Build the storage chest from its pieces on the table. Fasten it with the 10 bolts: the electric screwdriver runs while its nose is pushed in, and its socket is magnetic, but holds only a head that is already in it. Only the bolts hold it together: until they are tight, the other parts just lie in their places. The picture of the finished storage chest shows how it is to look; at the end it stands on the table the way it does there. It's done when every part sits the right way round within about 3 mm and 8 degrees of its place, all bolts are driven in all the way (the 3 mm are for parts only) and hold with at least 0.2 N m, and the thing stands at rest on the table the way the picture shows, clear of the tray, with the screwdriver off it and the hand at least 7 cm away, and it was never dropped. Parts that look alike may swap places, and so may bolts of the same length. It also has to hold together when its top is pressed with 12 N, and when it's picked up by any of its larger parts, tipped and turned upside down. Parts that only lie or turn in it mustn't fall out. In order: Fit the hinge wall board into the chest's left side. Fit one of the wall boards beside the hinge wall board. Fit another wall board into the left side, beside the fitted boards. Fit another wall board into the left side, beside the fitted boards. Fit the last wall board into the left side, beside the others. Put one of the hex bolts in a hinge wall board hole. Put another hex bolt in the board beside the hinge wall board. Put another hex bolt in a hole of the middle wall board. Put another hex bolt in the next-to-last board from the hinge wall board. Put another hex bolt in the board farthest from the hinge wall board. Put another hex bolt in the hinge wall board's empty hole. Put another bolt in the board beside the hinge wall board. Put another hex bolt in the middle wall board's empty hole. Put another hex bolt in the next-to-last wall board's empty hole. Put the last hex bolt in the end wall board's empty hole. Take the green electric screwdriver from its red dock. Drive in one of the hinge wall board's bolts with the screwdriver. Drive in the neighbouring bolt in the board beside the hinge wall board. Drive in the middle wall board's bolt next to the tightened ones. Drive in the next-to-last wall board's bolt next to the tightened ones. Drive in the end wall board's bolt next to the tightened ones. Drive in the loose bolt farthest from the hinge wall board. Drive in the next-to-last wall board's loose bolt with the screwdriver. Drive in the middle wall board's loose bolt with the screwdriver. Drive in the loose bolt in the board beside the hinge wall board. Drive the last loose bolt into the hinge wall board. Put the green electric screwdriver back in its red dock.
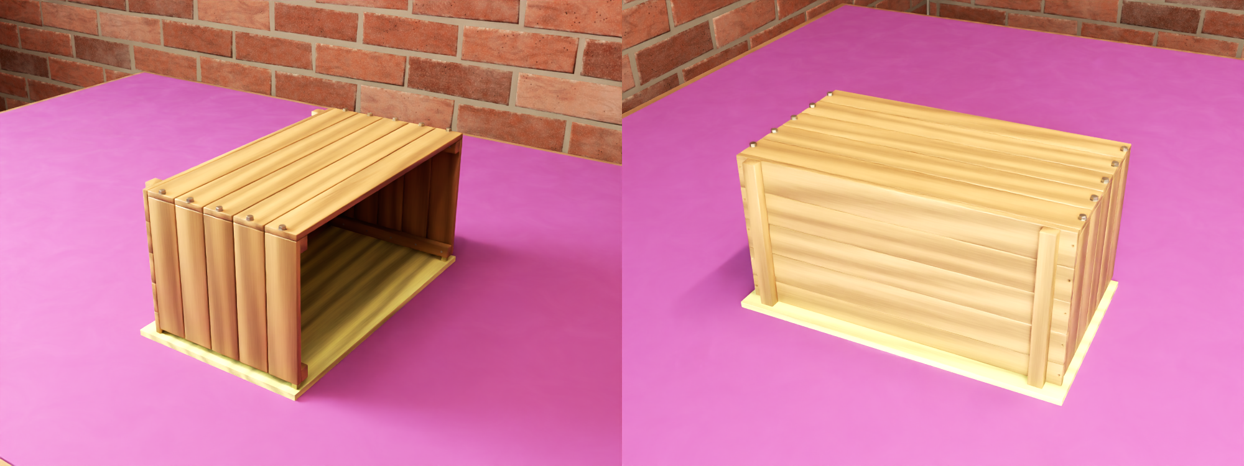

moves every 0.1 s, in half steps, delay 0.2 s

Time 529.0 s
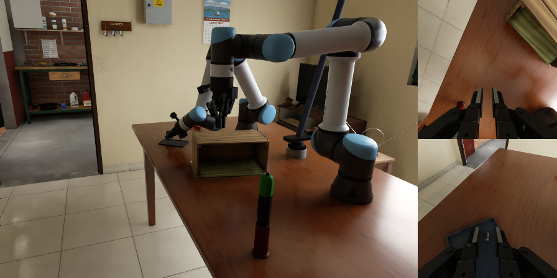C519 R446637655441560554567500574022 L511573493501600500563499577014

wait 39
R500502500500502500493
R500504500
R498506499
R498508499500502500500
R501508498
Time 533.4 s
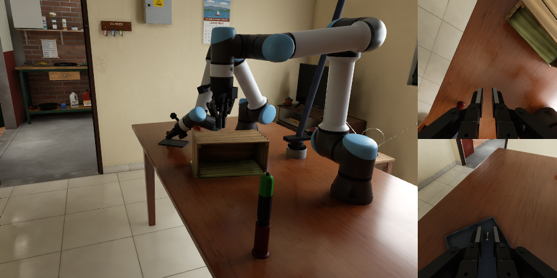C519 R446638655442560554568500573015 L511573493501600500563499577014

R501506498
R500504500
hold
R500502500
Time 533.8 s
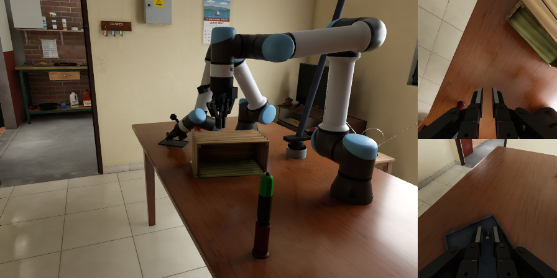C519 R446639655442560555569499573015 L511573493501600500563499577014

R500504500
R500504500
hold
R500502500
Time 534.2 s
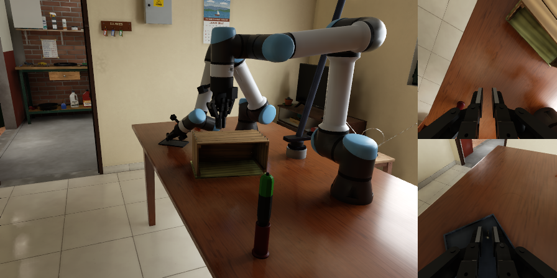C519 R446640655442560555569500573015 L511573493501600500563499577014

R500504500
R500504500
R500504500
hold
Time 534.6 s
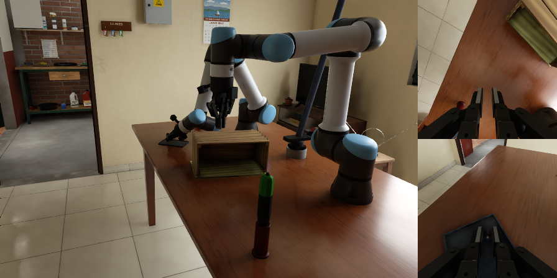C519 R446640655442560555569500573015 L511573493501600500563499577014

hold
R500504500501500498493
R500504500501500498493
R500502500500500500485
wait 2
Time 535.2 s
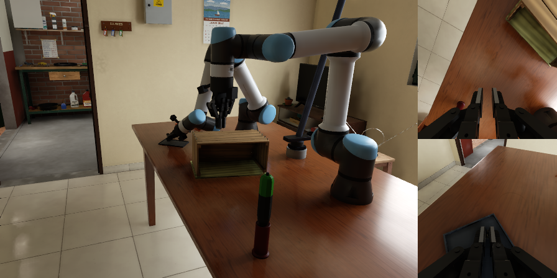C519 R446640655442560555569500573006 L511573493501600500563499577014

R502504501
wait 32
R500500500
R500492500
R498482496500498497500
R497472485498498493500
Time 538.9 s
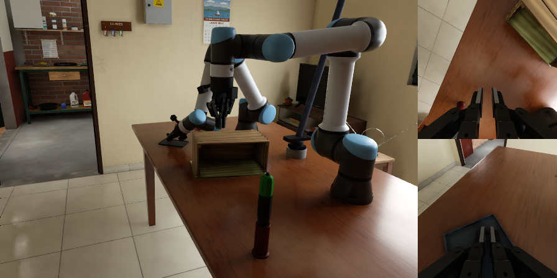C519 R446639655442560555569499573006 L511573493501600500563499577014

R493466468499498489500
R489462451500496482500
R486460433498492475500
R486466415495490469500
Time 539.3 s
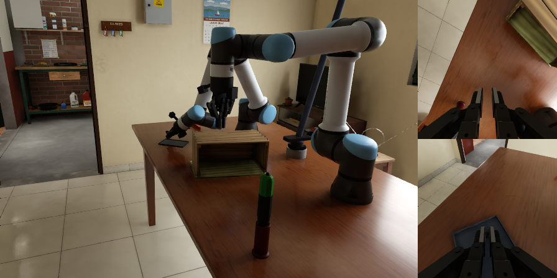C519 R444633648446564554567493574006 L510573493501600500563499577014

R488468406495490466500
R497468405494488464500
R504466406492488464500
R513466405492488464500
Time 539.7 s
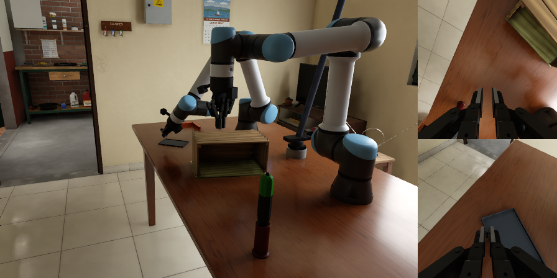C519 R442626629459577549558480579006 L510573493501600500563499577014

R520468406492486464500
R527468404492486464500
R531470405490486465500
R535468404490486465500
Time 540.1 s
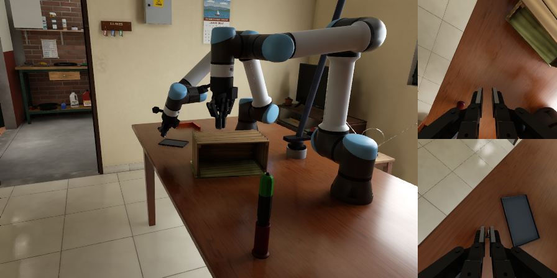C519 R446619611474587543545472585006 L511573493501600500563499577014

R534468405487486466500
R534468402487484466500
R529468404487484466500
R531468403487484466500
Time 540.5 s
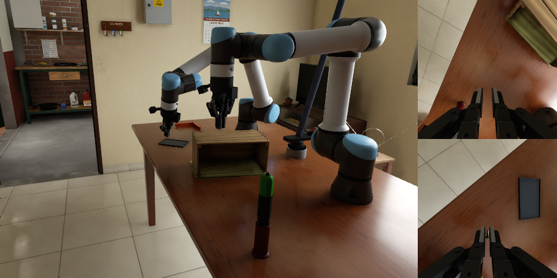C519 R453612590492594534528469591006 L511573493501600500563499577014

R533470407486486467500
R540472410485486469500
R546474418485486469500
R555476426482484469500
